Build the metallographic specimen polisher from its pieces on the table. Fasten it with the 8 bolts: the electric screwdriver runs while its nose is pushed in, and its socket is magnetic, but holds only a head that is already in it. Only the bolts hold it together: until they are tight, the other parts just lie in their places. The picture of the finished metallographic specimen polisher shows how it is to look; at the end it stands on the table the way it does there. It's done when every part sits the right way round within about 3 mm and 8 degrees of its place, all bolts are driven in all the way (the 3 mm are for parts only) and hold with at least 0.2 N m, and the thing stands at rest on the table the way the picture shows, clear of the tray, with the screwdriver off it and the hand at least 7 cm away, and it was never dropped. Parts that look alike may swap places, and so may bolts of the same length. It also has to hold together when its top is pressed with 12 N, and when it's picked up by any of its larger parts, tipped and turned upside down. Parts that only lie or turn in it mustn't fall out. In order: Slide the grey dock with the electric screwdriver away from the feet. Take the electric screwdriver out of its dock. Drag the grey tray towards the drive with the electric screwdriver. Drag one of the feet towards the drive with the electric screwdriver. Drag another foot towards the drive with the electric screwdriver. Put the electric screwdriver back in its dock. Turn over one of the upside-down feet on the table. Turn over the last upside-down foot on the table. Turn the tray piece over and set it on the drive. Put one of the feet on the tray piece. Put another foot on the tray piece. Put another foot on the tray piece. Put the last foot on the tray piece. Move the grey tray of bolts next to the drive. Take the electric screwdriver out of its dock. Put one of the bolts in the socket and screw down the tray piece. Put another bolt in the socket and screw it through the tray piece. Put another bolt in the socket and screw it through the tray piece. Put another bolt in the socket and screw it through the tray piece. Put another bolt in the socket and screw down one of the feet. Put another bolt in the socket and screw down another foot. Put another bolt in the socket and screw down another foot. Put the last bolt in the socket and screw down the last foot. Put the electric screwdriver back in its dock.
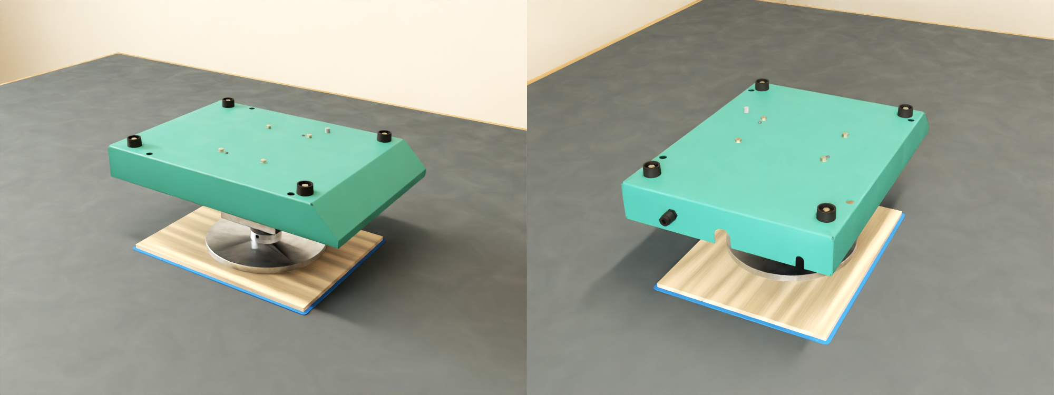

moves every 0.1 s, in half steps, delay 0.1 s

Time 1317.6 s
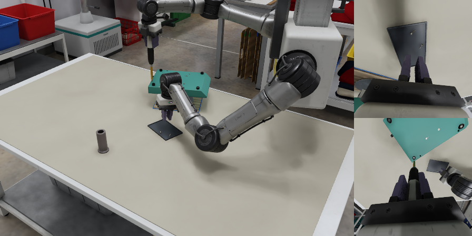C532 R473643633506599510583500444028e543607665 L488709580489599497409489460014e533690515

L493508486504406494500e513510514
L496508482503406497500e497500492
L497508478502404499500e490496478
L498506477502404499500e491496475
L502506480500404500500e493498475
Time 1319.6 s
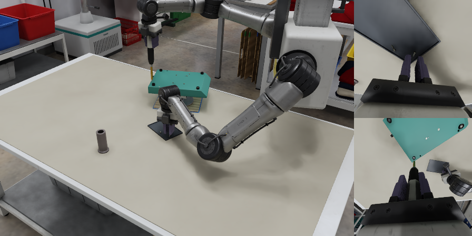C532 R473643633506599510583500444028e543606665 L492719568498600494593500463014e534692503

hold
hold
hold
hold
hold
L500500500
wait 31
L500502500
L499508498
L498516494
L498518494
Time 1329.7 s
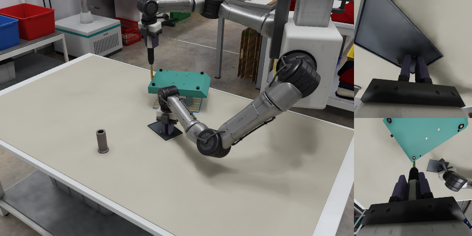C532 R473643633506599510583500444028e543606665 L491723574498600494593500463014e534692509

L495486491e490492491
hold
hold
hold
hold
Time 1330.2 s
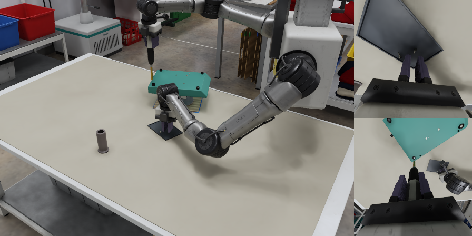C532 R473643633506599510583500444028e543606665 L490720573498600493593500464014e533690508

hold
hold
hold
hold
hold
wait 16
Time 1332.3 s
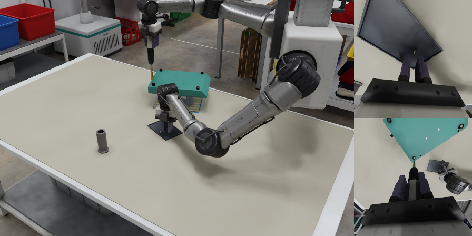C532 R473643633506599510583500444028e543606665 L490720573498600494593500464014e533690508

hold
hold
hold
hold
hold
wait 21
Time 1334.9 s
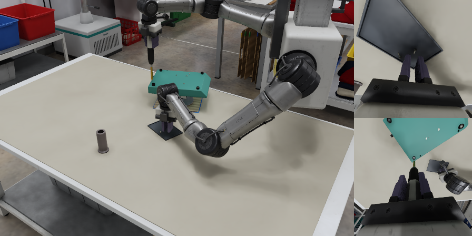C532 R473643633506599510583500444028e543606665 L490720573498600494593500464014e533690508

hold
hold
hold
hold
hold
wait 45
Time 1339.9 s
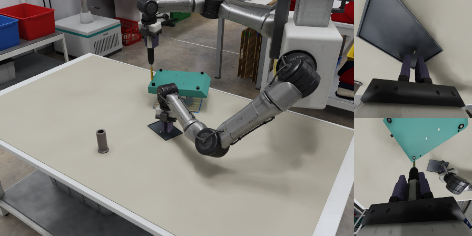C532 R473643633506599510583500444028e543606665 L490720573498600494593500464014e533690508

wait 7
R501500502
R505506507 L500508500
R508514512 L500518500502498499500
R508518510 L500520500
R505516507 L500514500
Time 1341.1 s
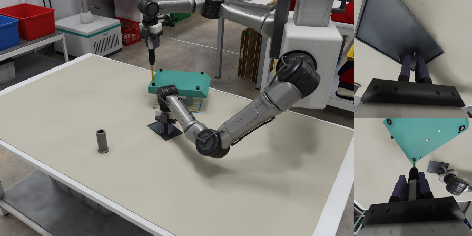C532 R475646635506599510583500444028e544607666 L490722573498600494594500465014e533691508

R499512503 L500510500
R498508501 L499508498500500500503
R500504500 L500506500
R500504500 L500502500500500500492
R500504500
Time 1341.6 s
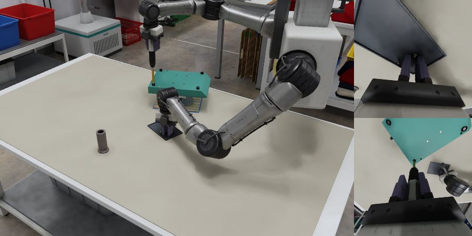C532 R475648635506599510583501444028e544609668 L490724573498600494594500465015e534692508

R502506499
R502508499
hold
hold
L500500500500500500497
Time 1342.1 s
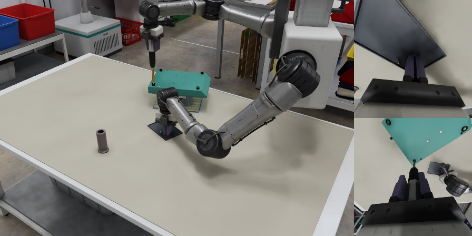C532 R475649635506599510583501444028e544609668 L490724573498600494594500465003e534692508

hold
hold
L502500499500500500514
R500498500 L500500500500500500504
hold
hold
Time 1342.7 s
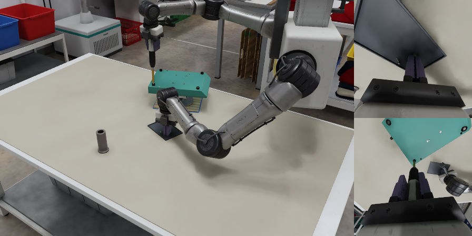C532 R475648635506599510583500444028e544609668 L490724573498600494594500465006e534692508

hold
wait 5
R502506499 L502502499
R501510497 L504502499
R501510497
hold
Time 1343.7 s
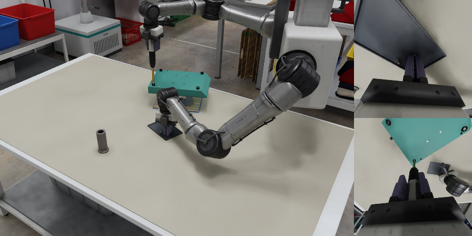C532 R475649635506599510583501444028e544609668 L490724573498600494594500465002e534692508

R502508499
hold
hold
hold
hold
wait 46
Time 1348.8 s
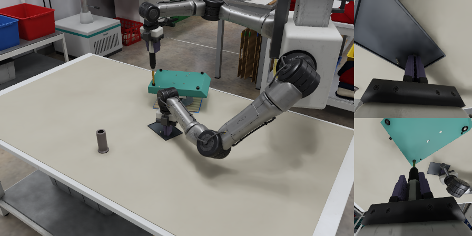C532 R475650635506599510583500444028e544610668 L490724573498600494594500465002e534692508

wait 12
R500502500
R500504500
R500508500
R500512500
R499512498
R499512498
R499512498
hold
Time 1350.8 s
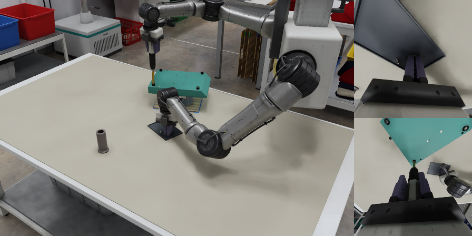C532 R475651635506599510583500444028e544611668 L490724573498600494594500465002e534692508

hold
hold
hold
hold
hold
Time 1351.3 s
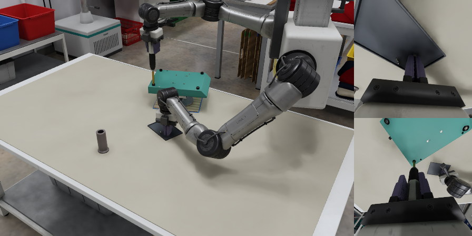C532 R475651635507599510583500444028e544611668 L490724573498600494594500465002e534692508

hold
hold
hold
hold
hold
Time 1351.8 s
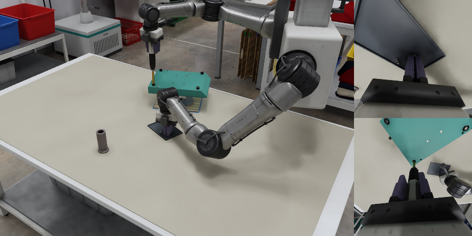C532 R475651635507599510583500444028e544611668 L490724573498600494594500465002e534692508

hold
hold
hold
hold
hold
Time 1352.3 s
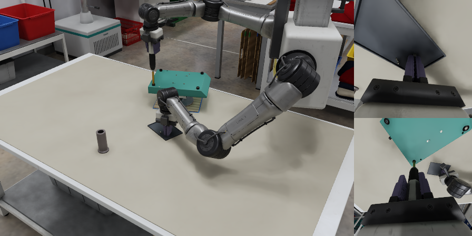C532 R475651635507599510583500444028e544611668 L490724573498600494594500465002e534692508

hold
hold
hold
hold
hold
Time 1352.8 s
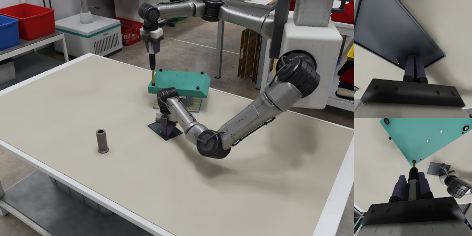C532 R475651635506599510583500444028e544611668 L490724573498600494594500465002e534692508

hold
hold
hold
hold
hold
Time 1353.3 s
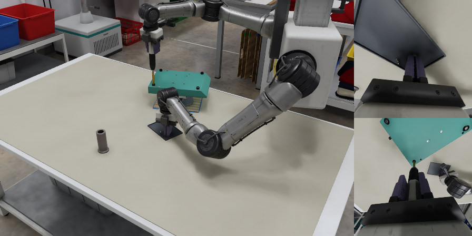C532 R475651635506599510583500444028e544611668 L490724573498600494594500465002e534692508

hold
hold
hold
hold
hold
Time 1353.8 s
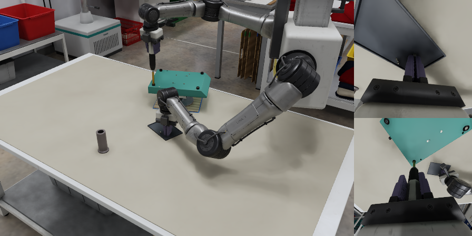C532 R475651635506599510583500444028e544611668 L490724573498600494594500465002e534692508

L499488498
R502508499 L499470498
L498454501500508500500
R500508500 L497452503499520498500e471472495
L493462505499534496500e457456485
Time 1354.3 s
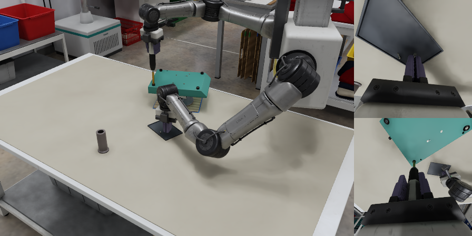C532 R475652635506599510583500444028e544611668 L490719573498600495593500463002e533691508

L491478505499548496500e453448480
R500508500 L490486508500566494500
L491486510501580491500e468458494
R500508500 L492482513501592491500
L492480513500596494500
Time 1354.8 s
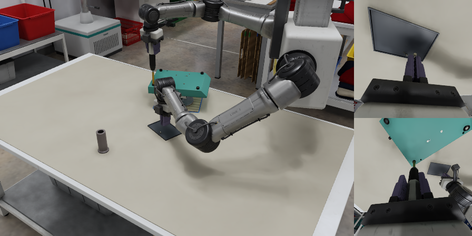C532 R475652635506599510583500444028e544611668 L488712575500600495563496423002e523679505

L495480517501598496500
L496480518501598497500
R500508500 L500478517499600498500
R500510500 L501478516500600500500e477462502
L504476518499600503500
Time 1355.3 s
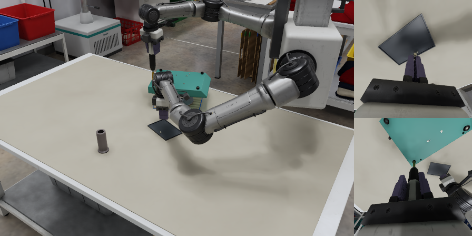C532 R475652635506599509583500444028e544611668 L486707579499600495479495402002e517670506

L506476517498600505500
L509474514496600506500
L510474509494598508500
L511474507491598511500
L511474507490598514500
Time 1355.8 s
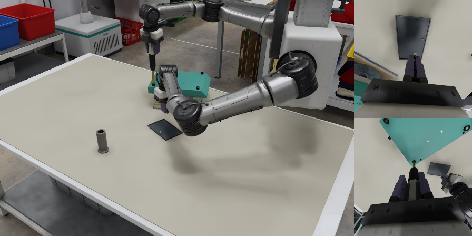C532 R475652635506599509583500444028e544612668 L488700583491600497410490457002e512661505

R500510500 L510474505487596517500e483456489
L511474500486594522500
L509474497482594527500
L509474495479592531500
L506474494476588536500e492466477
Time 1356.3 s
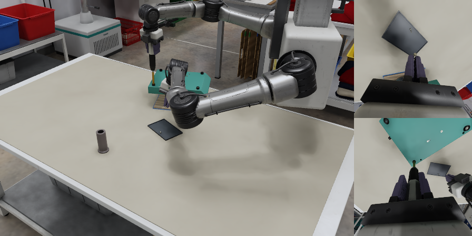C532 R475652635507599509583500444028e544612668 L490694584471596501414474543002e508650502

L501476491477584542500
L499474492475580549500
L497472492473576556500
L494468494474570564500
L490470495476562572500
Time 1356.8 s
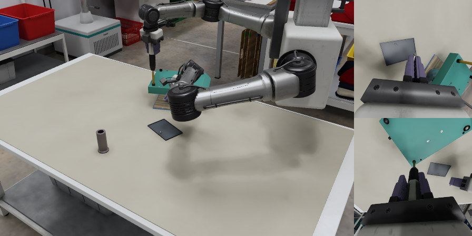C532 R475652635507599509583500444028e544611668 L490687582439578515482469593002e506639495

L487476498482554576500
L485490499488544576500
L487532498496532563500
L494578500501520544500
L497596499502514531500e512570511
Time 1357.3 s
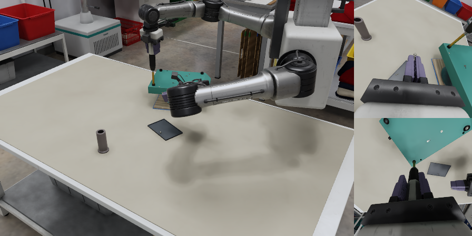C532 R475652635507599509583500444028e544611668 L487684581414533539539493592002e506637491

R502510499 L499588498504510524500
L497568497503506516500
L497546499501504510500
L498524501
hold
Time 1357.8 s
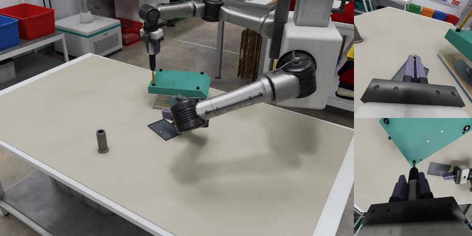C532 R475652635506599510583500444028e544611668 L486704581413515547548500588002e509652493

L499500498500500500500
hold
hold
hold
hold
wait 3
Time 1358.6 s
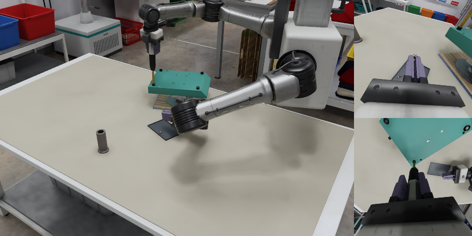C532 R475652635506599510583500444028e544612668 L485705581413514548548500588002e510653493

L502502499
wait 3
R500504500
R502498499
R500492500
R501486502
R499468498
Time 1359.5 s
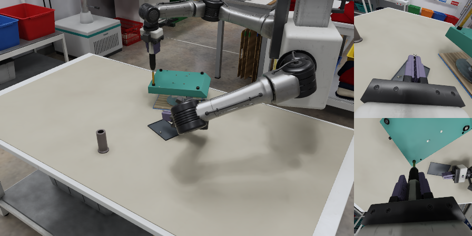C532 R475651635506599510583500444028e544611668 L486705581413514548548500588002e510653493

R499448492
R504458463
R515482427e490484476
R525504400
R528514391
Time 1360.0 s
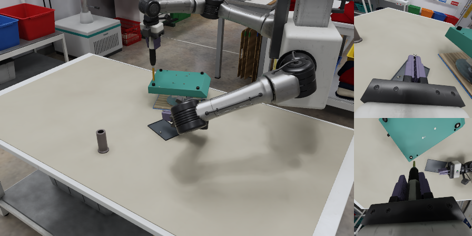C532 R476643628506599510583500444028e543607665 L485705582413514548548500588002e510653493

R528514393
R528510397e479498459
R527510400
R523512403
R519518415
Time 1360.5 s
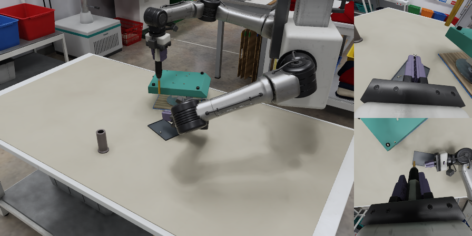C532 R484647600506599510583501444028e537607654 L486705581413514548548500588002e510653494

R515520433
R510524461
R504528486
R499522498
hold
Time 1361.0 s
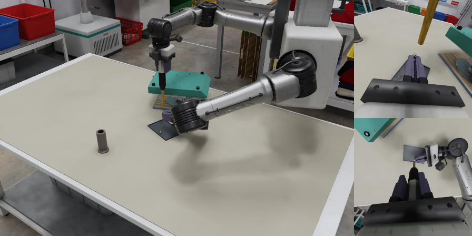C532 R488653585506599510583500444028e534611646 L486705581413514548548500588002e510653494

hold
hold
hold
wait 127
R500504500
R499512498e499500498
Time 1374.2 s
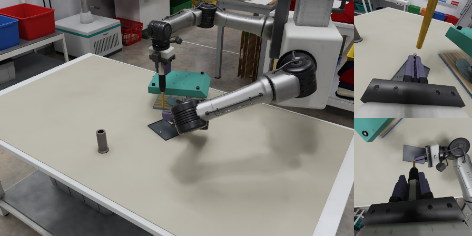C532 R487654585506599510583500444028e534612646 L486705581413514548548500588002e510653494

R499518496
R499514496 L500498500
R499510498
R500504500
R501504502
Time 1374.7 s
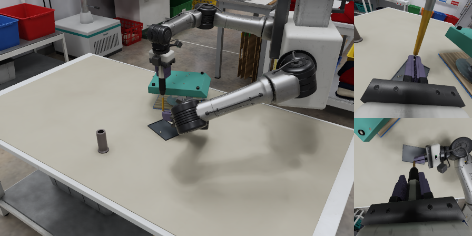C532 R487658584506599510583500444028e533613645 L486705581413514548548500588002e510653493

R503506501
R501508502 L498498501501500504500
L499498503502500506500
R500508500 L499496503505500507500
R502508499 L499496503505500509500
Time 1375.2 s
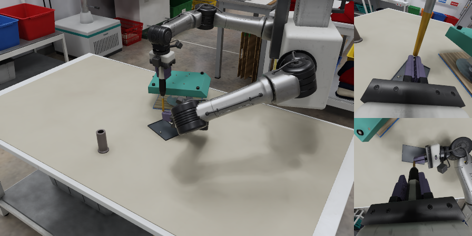C532 R488659585506599509583500444028e533614646 L486706581413513548548501588002e510654494

R502510499 L499496503505500509500
R500510500 L499496503505500509500
L499494503
hold
L501494502
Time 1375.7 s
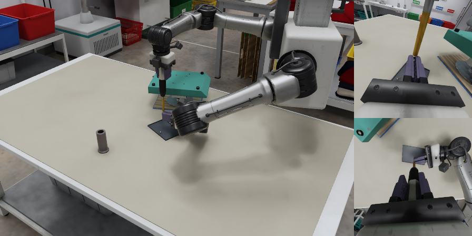C532 R488660585506599510583500444028e533614646 L485706582412506548548500588002e511656495

R501508497
hold
R504506499
hold
R501504502
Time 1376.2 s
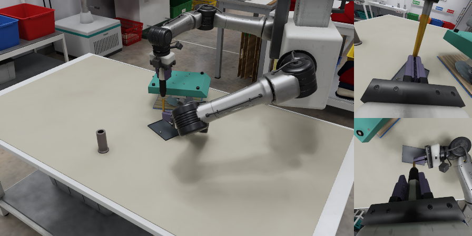C532 R488660584506599510583501444028e533614646 L486706582412506548548500588003e511656495

R498502501
R499500498
R499500498
R499498498
hold
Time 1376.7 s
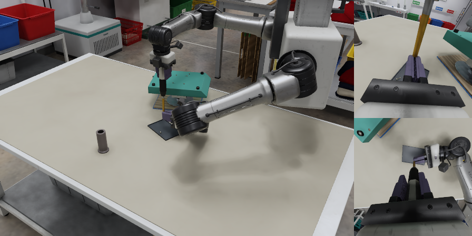C532 R488659584506599510583500444028e533614646 L485705582412506548548500588002e511656495

hold
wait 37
L500498500500500500510
Le498494505
hold
hold
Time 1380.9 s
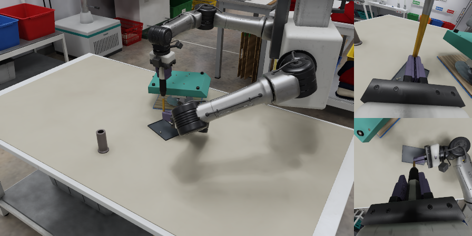C532 R488659584506599510583500444028e533614646 L486705582412506548548500588005e510655495

hold
hold
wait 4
R500496500
R499486498
R499476498
